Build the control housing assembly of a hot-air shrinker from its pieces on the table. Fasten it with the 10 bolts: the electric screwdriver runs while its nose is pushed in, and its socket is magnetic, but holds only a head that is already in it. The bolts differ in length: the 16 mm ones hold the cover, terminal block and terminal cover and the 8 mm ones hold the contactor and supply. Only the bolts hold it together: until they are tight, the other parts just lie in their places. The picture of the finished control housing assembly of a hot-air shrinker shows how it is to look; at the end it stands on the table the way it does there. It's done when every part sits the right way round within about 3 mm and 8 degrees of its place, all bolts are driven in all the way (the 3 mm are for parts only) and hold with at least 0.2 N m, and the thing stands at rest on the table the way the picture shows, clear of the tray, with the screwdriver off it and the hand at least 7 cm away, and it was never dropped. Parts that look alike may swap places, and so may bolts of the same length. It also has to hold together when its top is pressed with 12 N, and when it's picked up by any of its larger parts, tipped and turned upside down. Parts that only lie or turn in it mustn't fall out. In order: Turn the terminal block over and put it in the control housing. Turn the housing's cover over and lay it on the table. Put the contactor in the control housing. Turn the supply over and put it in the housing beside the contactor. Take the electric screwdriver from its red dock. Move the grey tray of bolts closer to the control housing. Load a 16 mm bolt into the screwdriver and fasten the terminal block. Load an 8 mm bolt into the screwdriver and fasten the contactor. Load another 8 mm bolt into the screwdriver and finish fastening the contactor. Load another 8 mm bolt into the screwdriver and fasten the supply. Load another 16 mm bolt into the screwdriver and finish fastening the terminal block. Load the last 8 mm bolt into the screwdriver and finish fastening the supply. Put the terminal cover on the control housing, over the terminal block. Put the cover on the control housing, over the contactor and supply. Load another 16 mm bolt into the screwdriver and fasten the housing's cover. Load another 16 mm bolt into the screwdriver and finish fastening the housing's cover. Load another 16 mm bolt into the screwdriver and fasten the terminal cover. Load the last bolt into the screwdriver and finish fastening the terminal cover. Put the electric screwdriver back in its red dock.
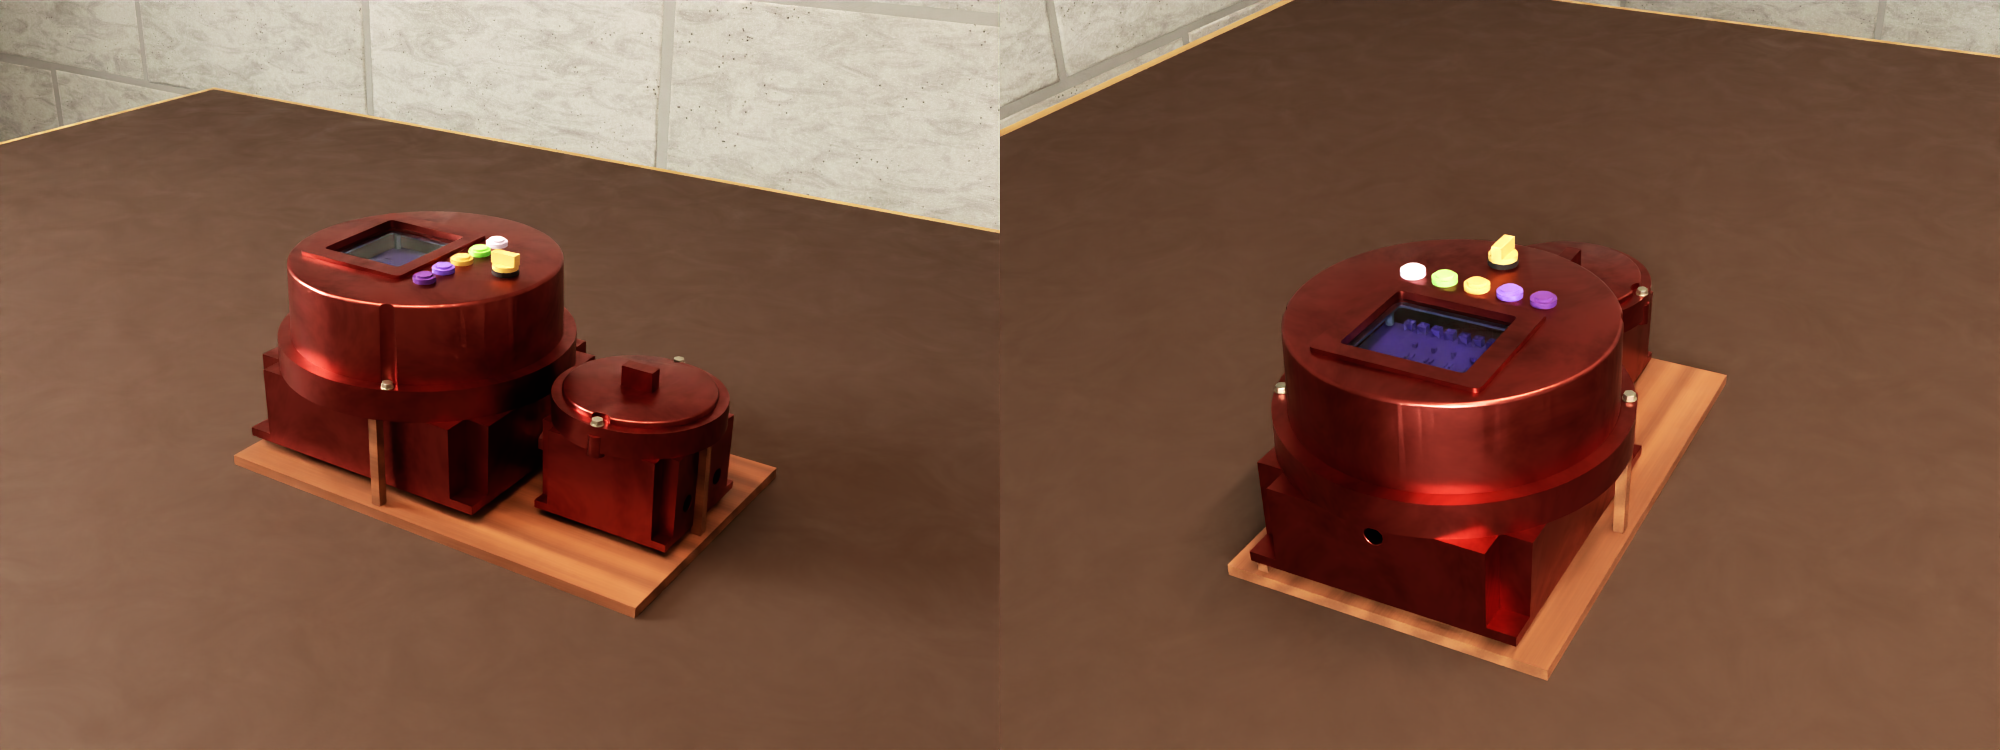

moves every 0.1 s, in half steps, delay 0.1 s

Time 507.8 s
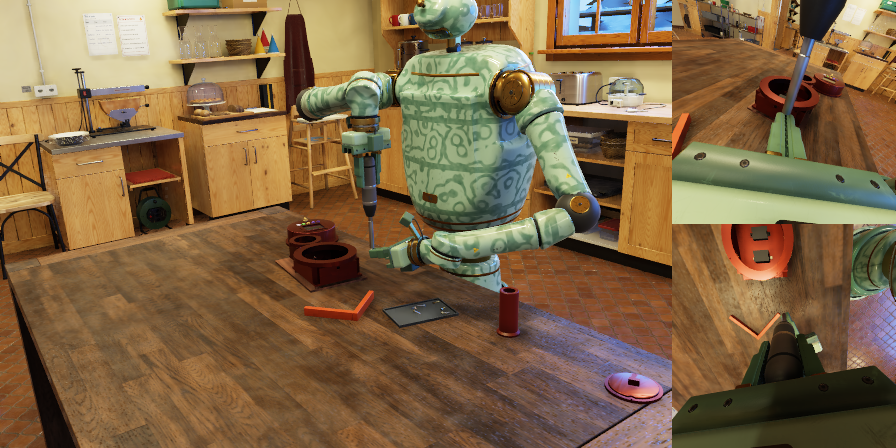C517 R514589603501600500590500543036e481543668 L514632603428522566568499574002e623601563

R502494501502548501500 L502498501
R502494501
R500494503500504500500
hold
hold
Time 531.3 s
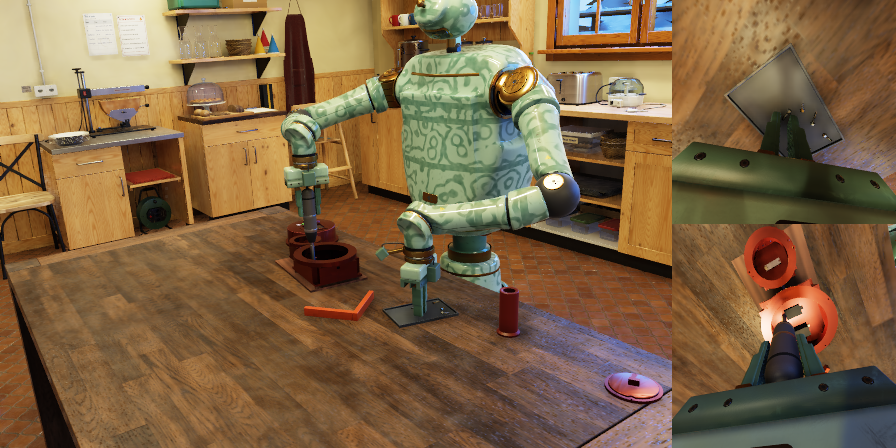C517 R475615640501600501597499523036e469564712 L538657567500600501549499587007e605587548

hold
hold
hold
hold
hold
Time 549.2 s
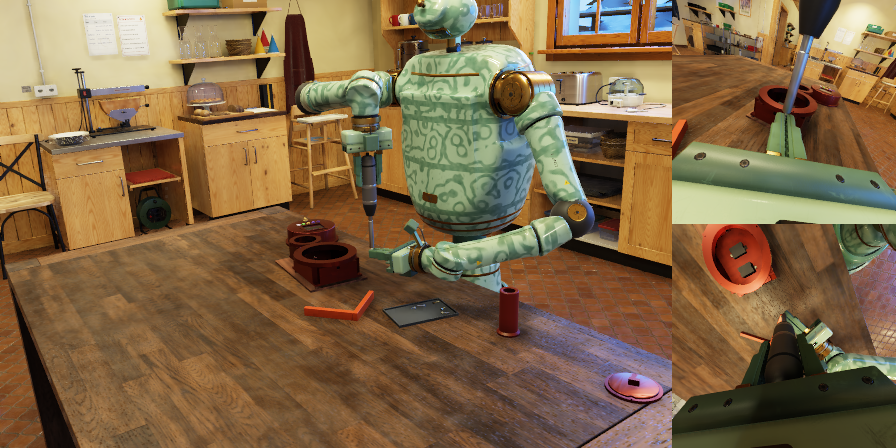C517 R514589603500600500597500523036e481541667 L514632603426510567567499574003e623606570

hold
hold
hold
R500490500 L505500496
R500478500 L514502488
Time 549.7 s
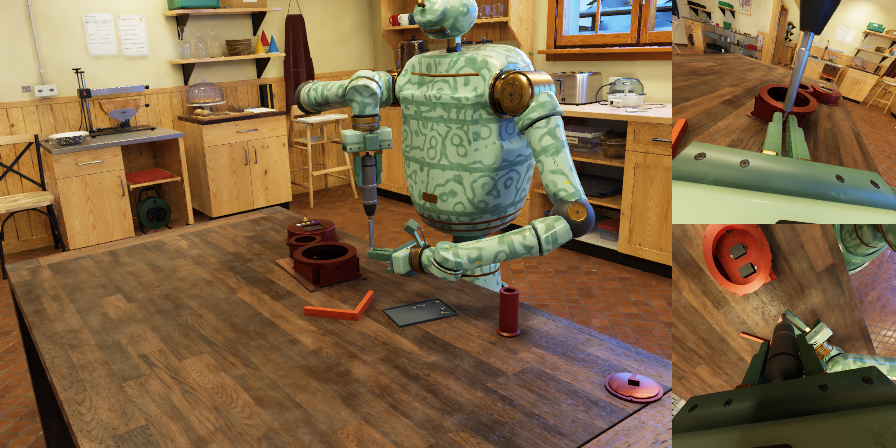C517 R514588603500600500597500523036e481541667 L514632603426511567567499574008e624606570

R492472517 L522508484492512497500
R478474541 L524512485482530491500
R462486566 L520510490471544485500
R450498585 L520510490463554482500
R447508593e457514593 L521512489462558481500
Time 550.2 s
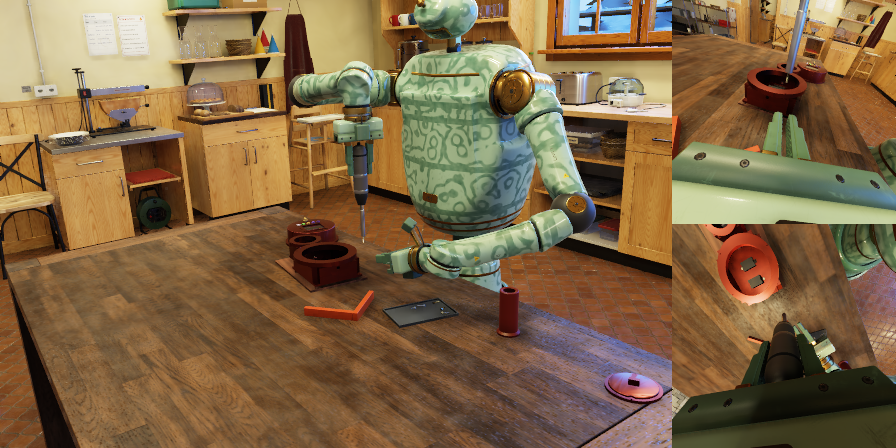C517 R506584615500600499597500523036e474537680 L519635599450531581586504551008e616598558

R448512591 L524512485459558481500
R449512590 L523512483457558487500
R447512593 L523512480456560492500
R448510591e483520601 L521510479455558496500
R449510590 L518510476453560502500
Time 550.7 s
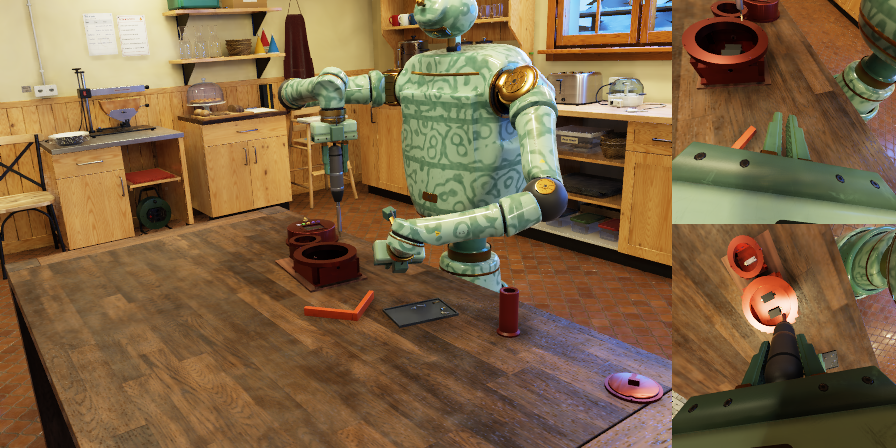C517 R492587639500600499597500523036e466542707 L525638594498565576600505498008e597588550

R449510587 L517512475455560506500
R447510583 L517510475457560510500
R447512583 L514510475458558516500
R449512587 L509510474461560521500e483496502
R457520576 L509510474465560523500
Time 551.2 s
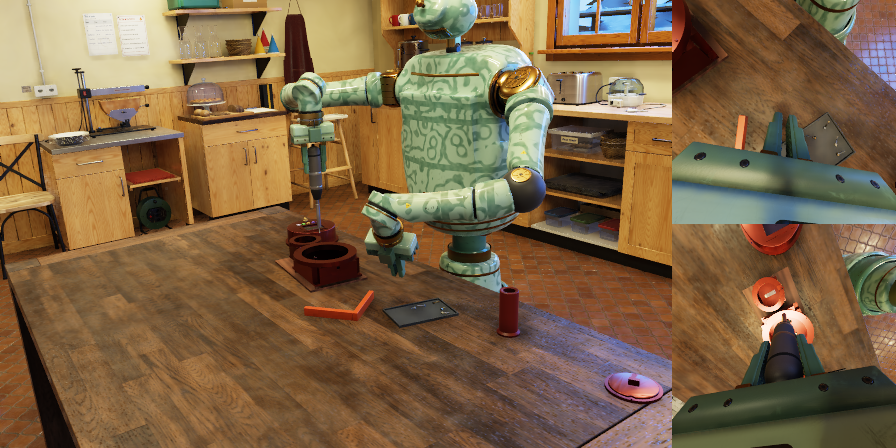C517 R478591662500600500597500523036e468546733 L529641587520590539583505445008e588583549

R469538557500500503500 L508512473467558527500
R483552532 L505512474471558531500
R493558512 L504510475475562529500
R499548502 L504510475481566525500
R500532500 L507514475486572522500
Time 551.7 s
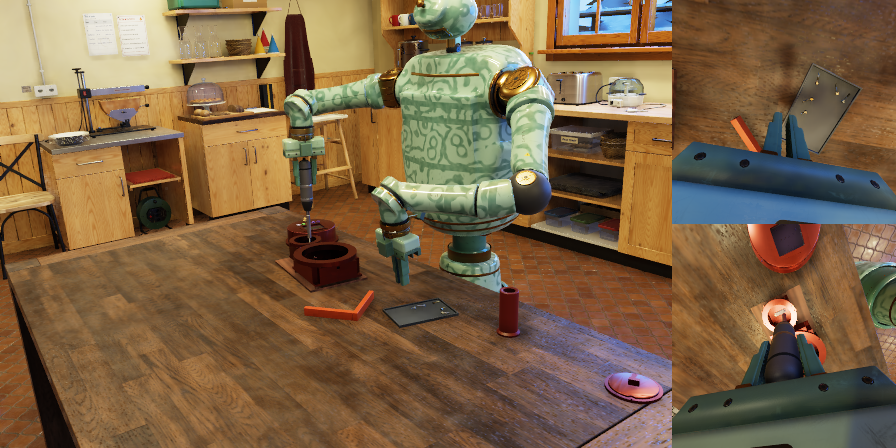C517 R473604670499600500597501523036e472554742 L530645580507600507538504407008e593585549

R503516500 L511514476492576514500
R504510501 L514514478495578506500
R503508502 L511514483499566502500
L507516488500550500500
L503518492500530500500
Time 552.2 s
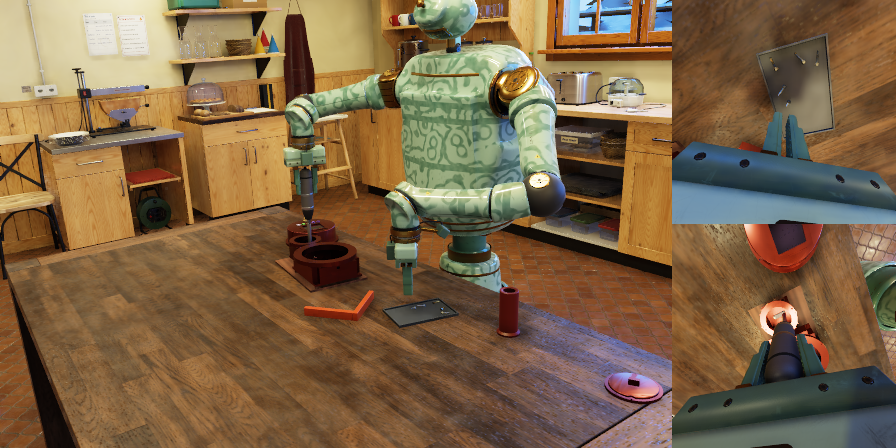C517 R473608670499600500597501523036e473556742 L532649575501600501476501403008e599586548

L502520497500514500500e506514509
L503514500
L500506500
hold
hold
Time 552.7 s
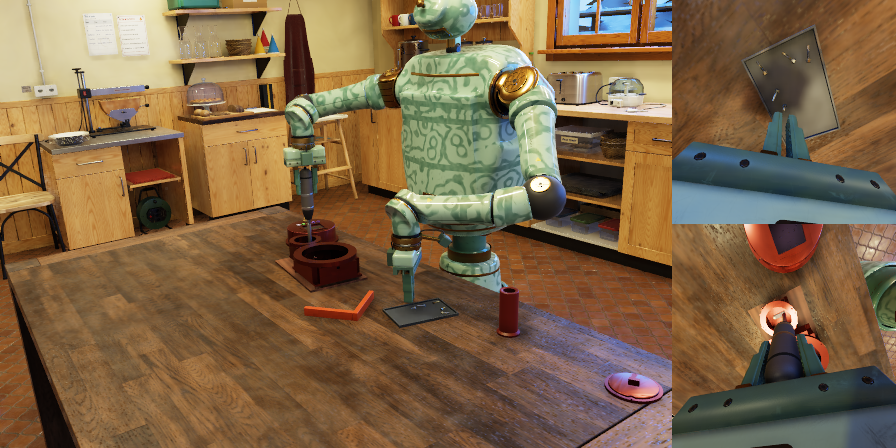C517 R473608670499600500597501523036e473556742 L532652575502600501470502405008e599588550

hold
hold
hold
hold
hold
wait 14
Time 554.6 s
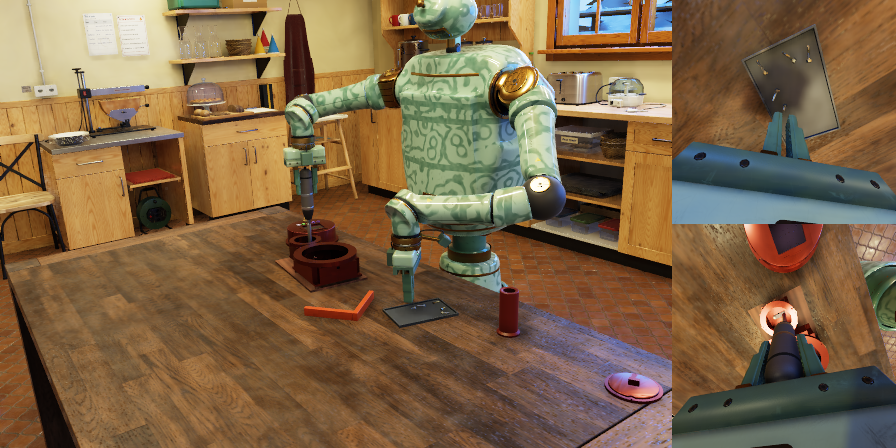C517 R473608670499600500597501523036e473556742 L532652575502600501470501405008e599588550

hold
hold
hold
hold
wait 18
R503498500
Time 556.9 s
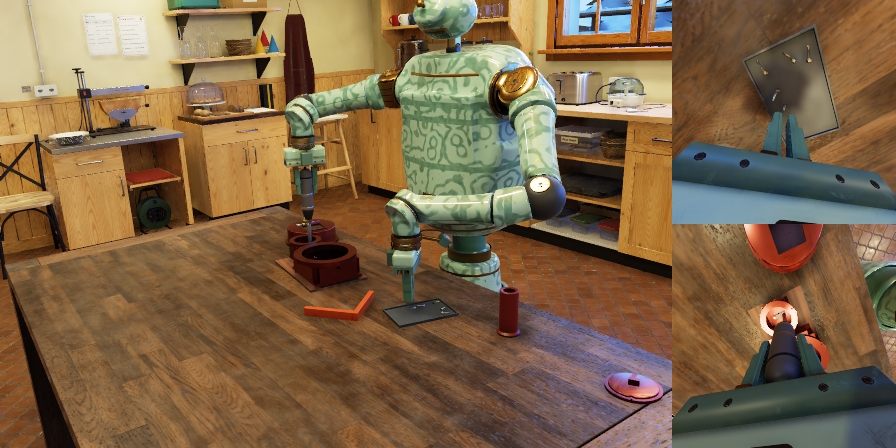C517 R473608670499600500597501523036e473556742 L532652575502600501470501405008e599588550

R503500500
R504502501
R503502500
R502502501
hold
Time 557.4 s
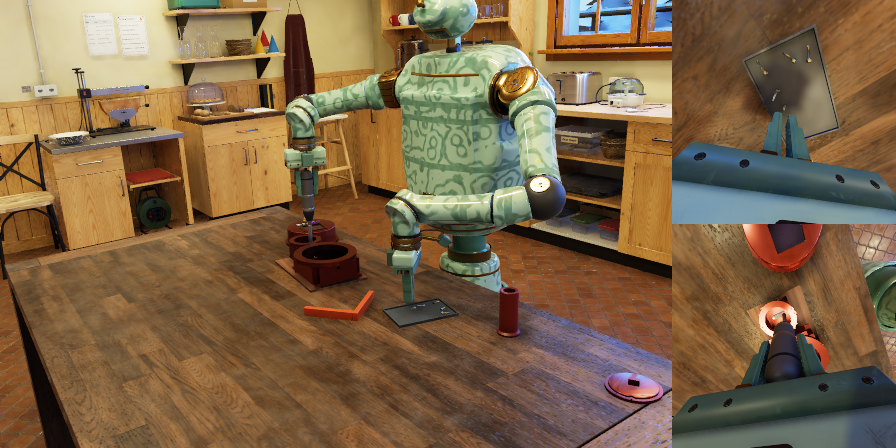C517 R474609670499600500597501523036e473556742 L532652575502600501470501405008e599588550

R502500501
R502500501
R502502501
R502502501
R502502501
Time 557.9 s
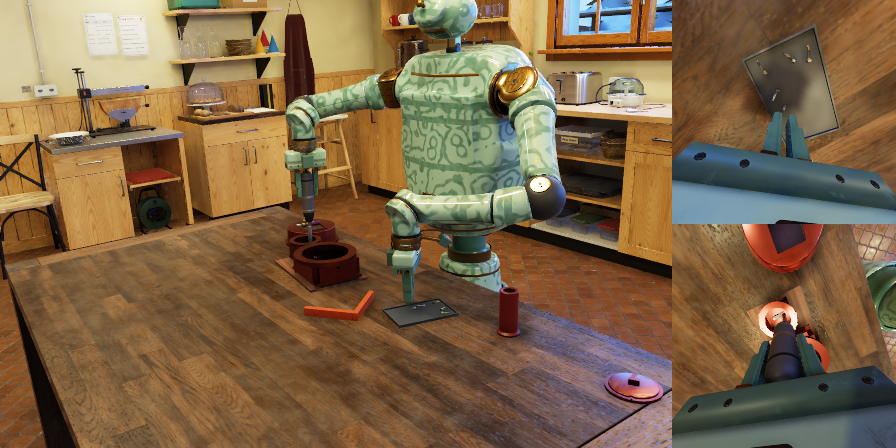C517 R474610670499600500597501523036e473557743 L532652575502600501470501405008e599588550

R500504500
R500504500
R502502501
hold
hold
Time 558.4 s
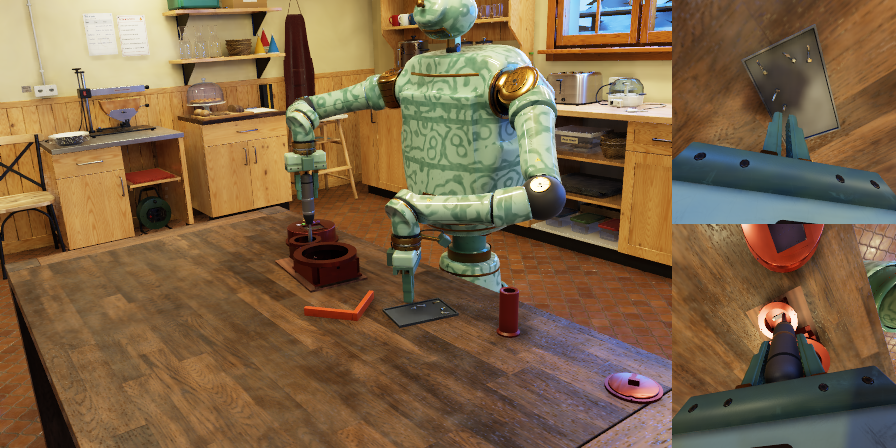C517 R474612670499600499597501523036e473558743 L532652575502600501470501405008e599588550

hold
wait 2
R503498500501500498500
hold
hold
R502498501
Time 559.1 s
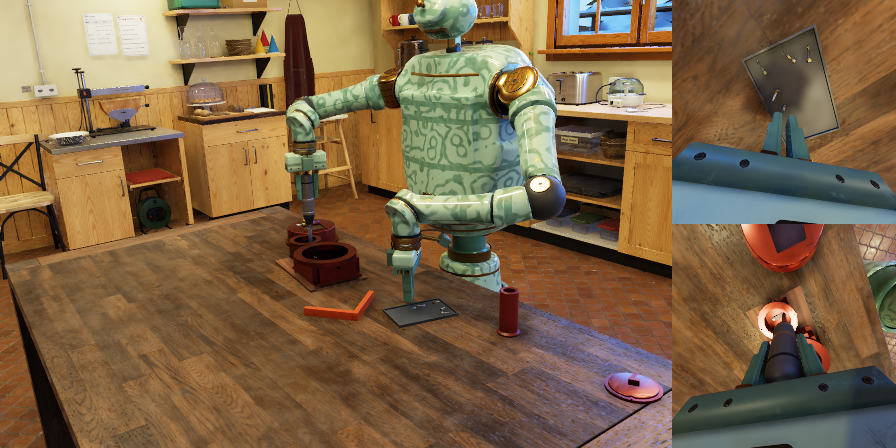C517 R474612670499600500597501523036e473558742 L532652575502600501470501405008e599588550

hold
hold
hold
hold
hold
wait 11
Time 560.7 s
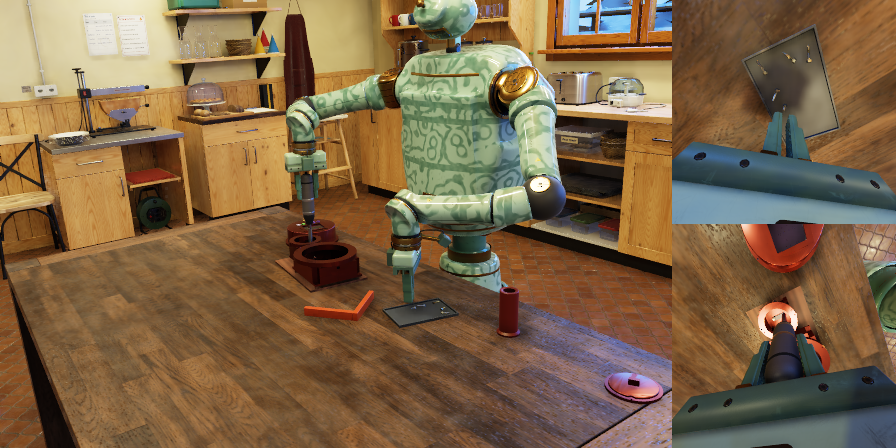C517 R474612670499600500597501523036e473558743 L532652575502600501470501405008e599588550

hold
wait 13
L502502501
R502504501 L503508502
R501508498 L502514504499498502500
R501508498 L500518503
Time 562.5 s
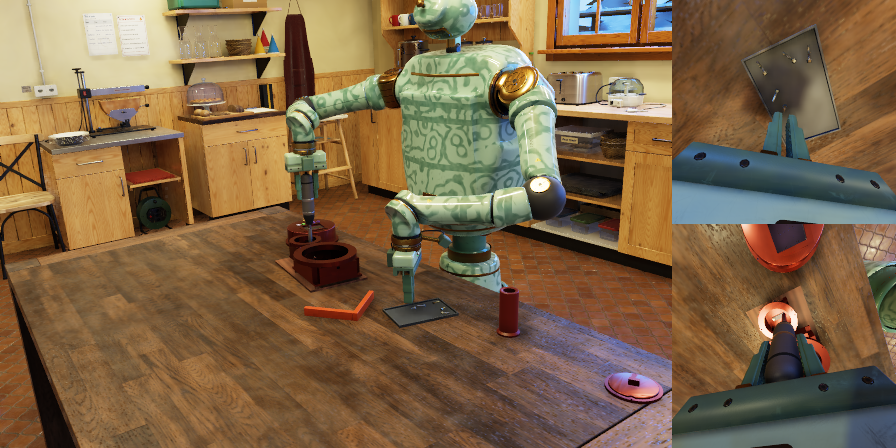C517 R474612670499600500597501523036e473558742 L533653575501600501470501405008e600589550

L499516502500498503500
L499512502
L500508500
L500506500
R502504501 L500504500
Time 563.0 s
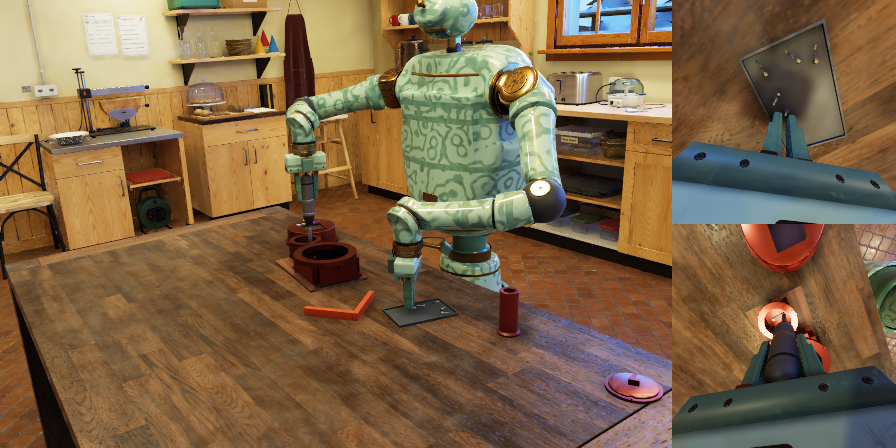C517 R474612670499600500597501523036e473558742 L532657575500600501472501404008e600590551

L500504500
L500504500
R500504503
hold
R502506501
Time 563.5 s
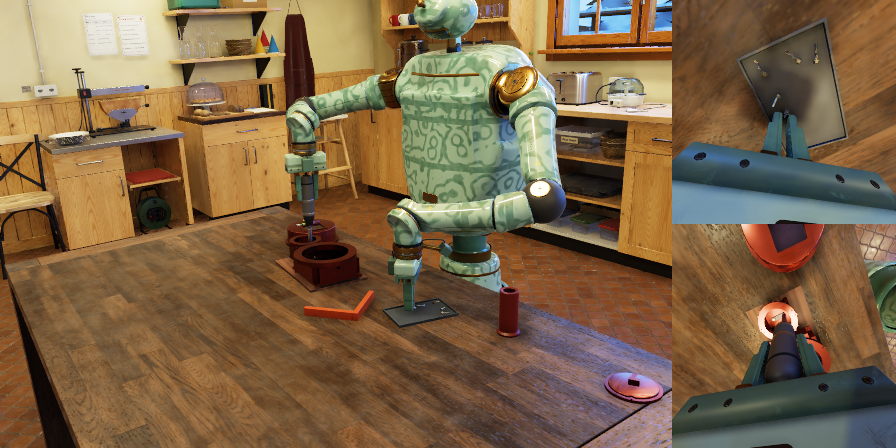C517 R473612670499600500597501523036e473558743 L532658575500600501472501404008e600591552

R503504500
R503504500
hold
hold
hold
